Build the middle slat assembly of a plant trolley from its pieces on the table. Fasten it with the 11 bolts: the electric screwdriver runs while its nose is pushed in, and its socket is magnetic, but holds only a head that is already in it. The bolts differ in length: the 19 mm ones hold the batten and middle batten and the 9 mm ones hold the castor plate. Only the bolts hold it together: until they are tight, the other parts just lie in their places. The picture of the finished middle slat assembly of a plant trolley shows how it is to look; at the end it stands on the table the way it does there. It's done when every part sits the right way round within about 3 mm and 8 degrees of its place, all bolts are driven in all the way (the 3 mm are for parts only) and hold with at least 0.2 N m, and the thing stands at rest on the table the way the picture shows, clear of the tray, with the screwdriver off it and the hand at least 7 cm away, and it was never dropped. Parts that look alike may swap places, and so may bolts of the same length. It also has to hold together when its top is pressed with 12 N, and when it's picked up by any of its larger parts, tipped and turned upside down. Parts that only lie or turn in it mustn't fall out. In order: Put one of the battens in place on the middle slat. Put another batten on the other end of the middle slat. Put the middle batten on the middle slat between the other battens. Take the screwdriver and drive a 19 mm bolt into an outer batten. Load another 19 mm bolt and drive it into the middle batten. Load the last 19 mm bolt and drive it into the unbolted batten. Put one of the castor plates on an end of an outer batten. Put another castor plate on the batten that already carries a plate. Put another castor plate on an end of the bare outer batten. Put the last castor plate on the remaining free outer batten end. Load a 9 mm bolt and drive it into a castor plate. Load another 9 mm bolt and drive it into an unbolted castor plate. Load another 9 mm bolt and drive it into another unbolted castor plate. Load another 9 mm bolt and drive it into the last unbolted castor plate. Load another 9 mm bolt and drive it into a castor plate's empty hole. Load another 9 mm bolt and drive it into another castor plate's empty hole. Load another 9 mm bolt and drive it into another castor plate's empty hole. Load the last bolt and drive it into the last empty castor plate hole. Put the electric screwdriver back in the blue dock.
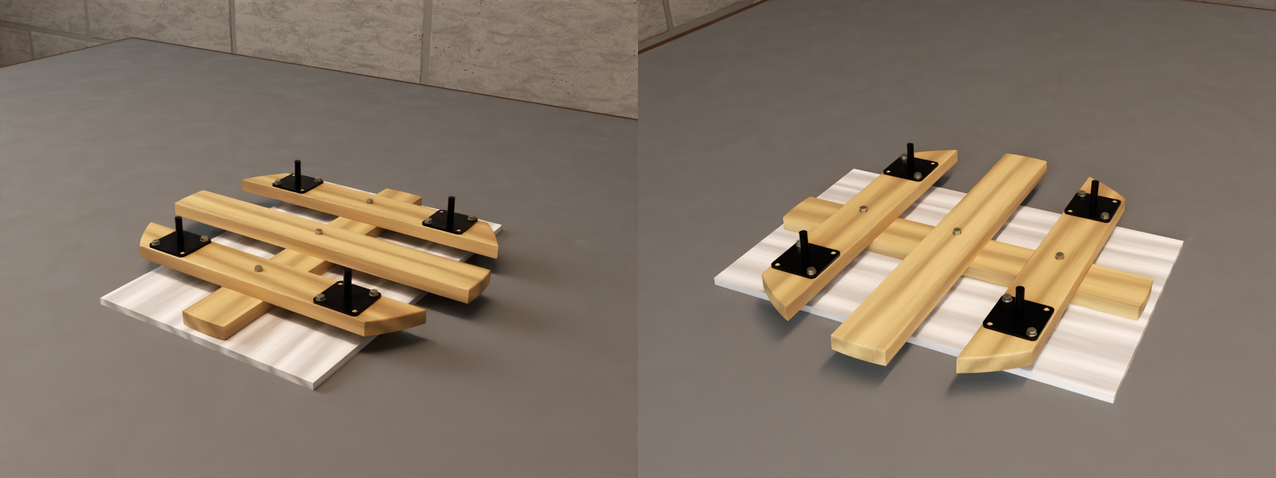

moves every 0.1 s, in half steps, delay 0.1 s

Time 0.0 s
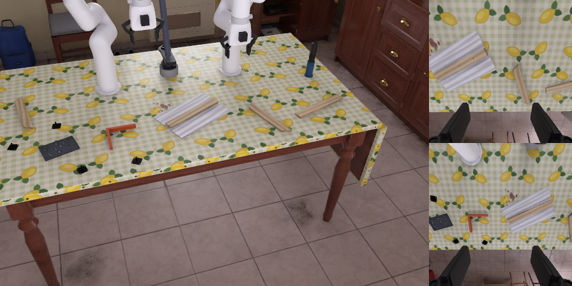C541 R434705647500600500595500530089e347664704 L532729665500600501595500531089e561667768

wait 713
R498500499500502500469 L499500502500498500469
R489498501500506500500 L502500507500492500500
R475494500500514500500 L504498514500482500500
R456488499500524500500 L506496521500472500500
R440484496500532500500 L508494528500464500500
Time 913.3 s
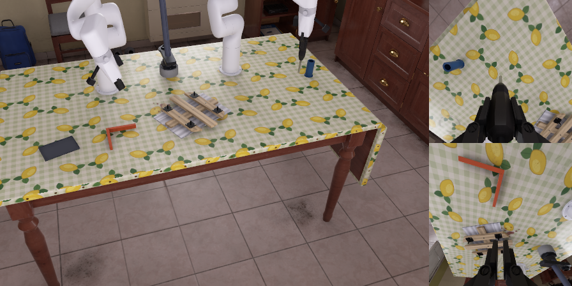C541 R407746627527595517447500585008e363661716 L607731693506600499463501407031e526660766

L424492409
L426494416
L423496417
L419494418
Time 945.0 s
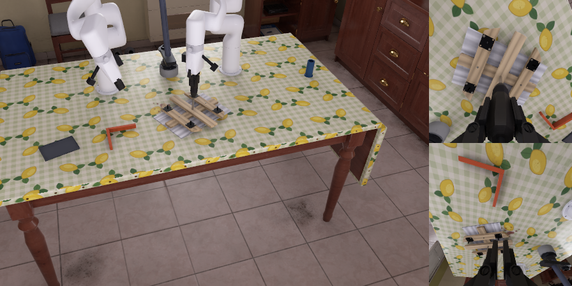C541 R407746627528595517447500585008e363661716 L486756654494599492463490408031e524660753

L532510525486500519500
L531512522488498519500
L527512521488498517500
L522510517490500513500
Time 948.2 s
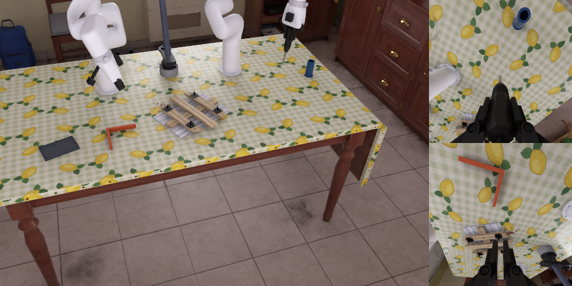C541 R407746627527595517447500585008e363661716 L600733723494600499580504440031e510666777

L598486556508468494500
L595486557506468494500
L595484557507466492500
L593488556506466494500
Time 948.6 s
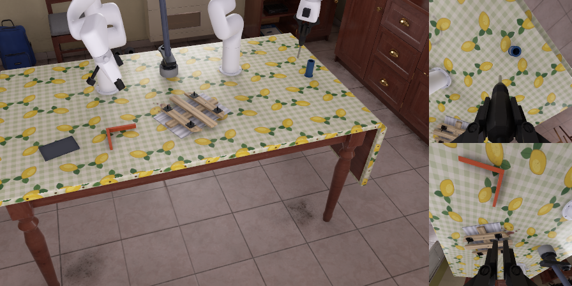C541 R407746627527595517447500585008e363661716 L619730735497600502592504460031e519662768

L587496550506470494500
L565518539504478495500
L540534521502488494500
L518536510501494496500
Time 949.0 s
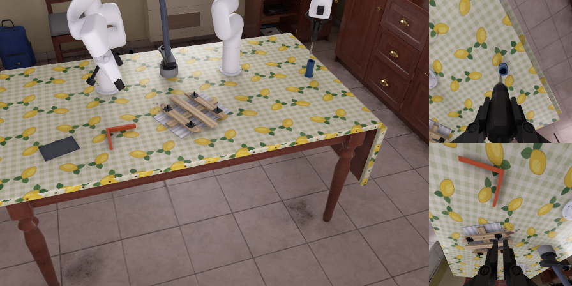C541 R407746627527595517447500585008e363661716 L636733744500600506598501479031e531660761

L504524501
L501512498
L498510499
hold
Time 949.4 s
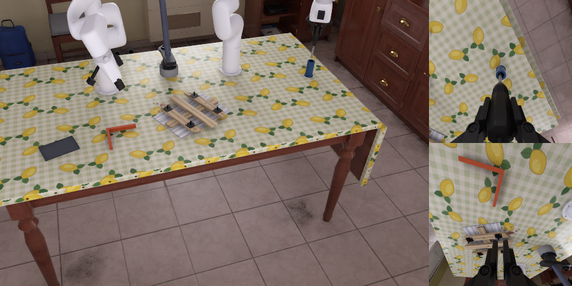C541 R407746627527595517447500585008e363661716 L637737745501600506598500480031e532660760

L498500499
hold
hold
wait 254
L500504500
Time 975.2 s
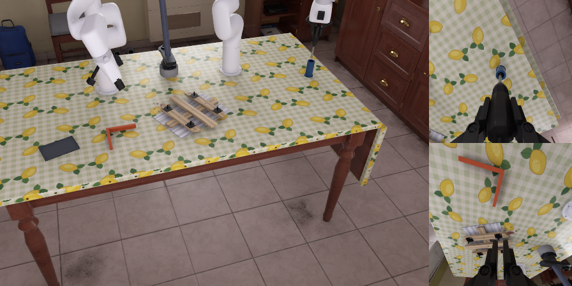C541 R407746627527595517447500585008e363661716 L636737745501600506598500479031e532660760

L502512501498500499500
L502532501
L502550501498500499500
L500566500
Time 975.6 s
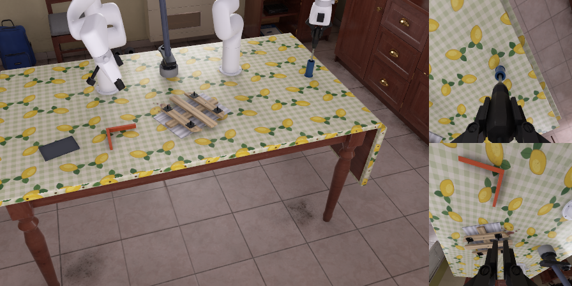C541 R407746627527595517447500585008e363661716 L637742745501600505598500479031e532660760

L500570500
L500566500
L500554500
L500540500
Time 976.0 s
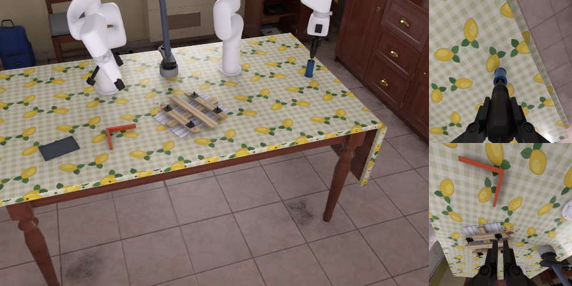C541 R407746627527595517447500585008e363661716 L637756745501600505598500479031e536660758

L500526500
L498516499
L500508500
hold
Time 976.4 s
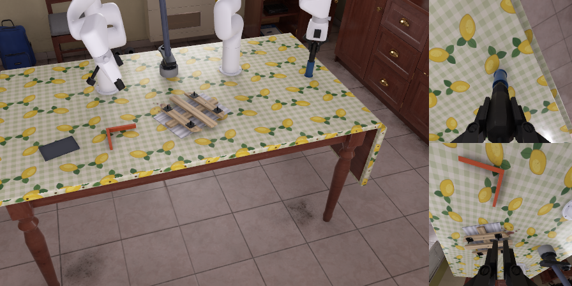C541 R407746627527595517447500585008e363661716 L637761744501600505598500479031e538660757

hold
L500498500
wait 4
L500500500500500500525
hold
hold
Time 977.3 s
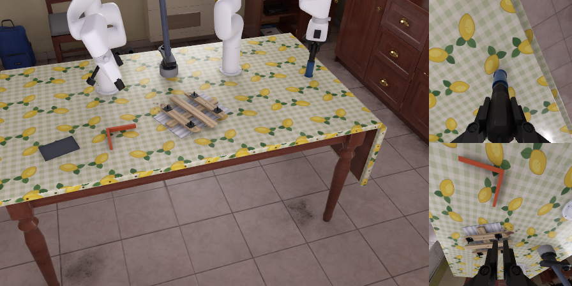C541 R407746627527595517447500585008e363661716 L637762745501600505598500479033e539660756

hold
hold
hold
L500498500
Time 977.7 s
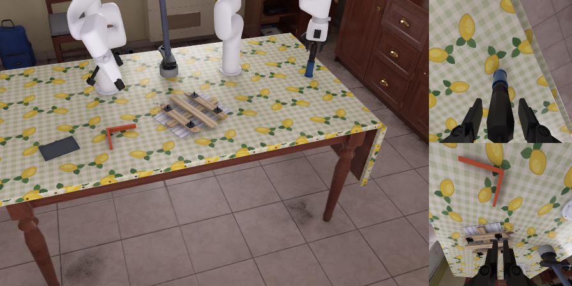C541 R407746627527595517447500585008e363661716 L637762745501600505598500479056e539660756

L500490500
L500476500
L500452500
L501432498
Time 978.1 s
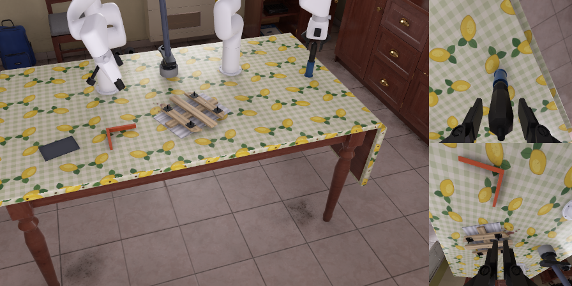C541 R407746627527595517447500585008e363661716 L637759745501600505598500479056e538660757

L501414496
L497414497
L499426497
L501446498
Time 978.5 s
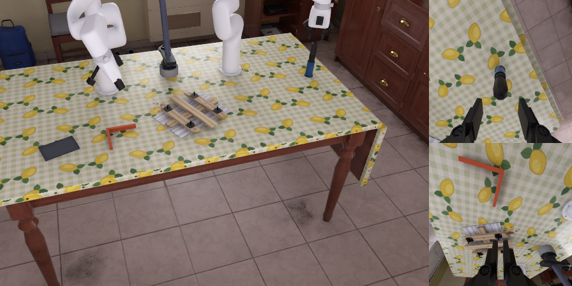C541 R407746627527595517447500585008e363661716 L637740744502600505598499479056e532660760

L501466498499500502500
L500478500
L500490500
hold
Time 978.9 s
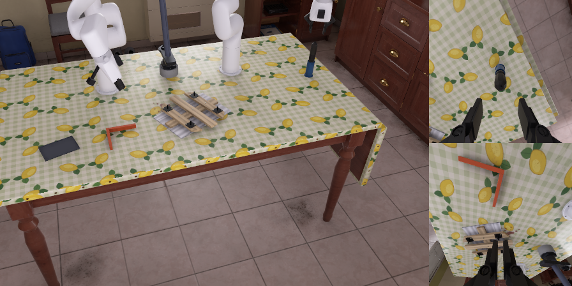C541 R407746627527595517447500585008e363661716 L636735744501600504598500479056e531660761

L503498499
hold
hold
hold
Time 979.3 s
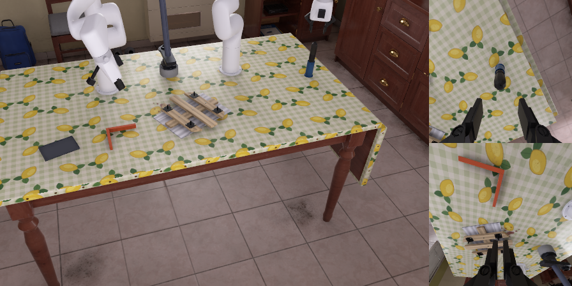C541 R407746627527595517447500585008e363661716 L637735744501600504598500479056e532660760

hold
hold
hold
hold
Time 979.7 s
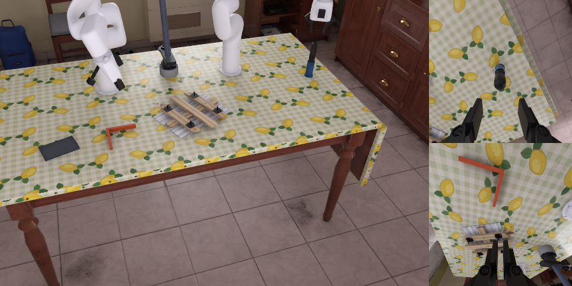C541 R407746627527595517447500585008e363661716 L637735744501600504598500479056e532660760

hold
hold
hold
hold
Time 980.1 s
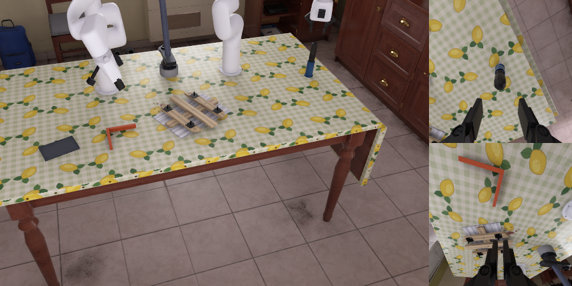C541 R407746627527595517447500585008e363661716 L637735744501600504598500479056e532660760

done
